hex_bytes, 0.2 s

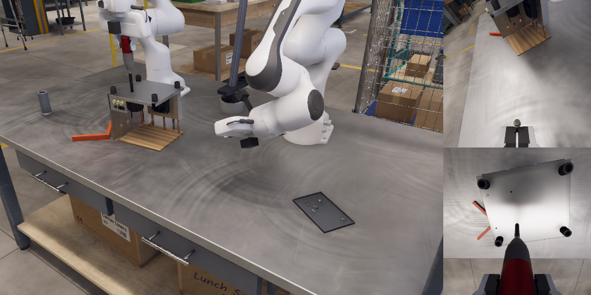R -306 301 1239, 0 100 1, 81 0 -58, 34. L 24 484 963, -69 52 50, 70 34 62, 2. Camera 1408, 0 48 88, 100 0 0

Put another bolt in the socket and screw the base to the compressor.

800800800800800800FEF90A7A08F086B9236BDFFC
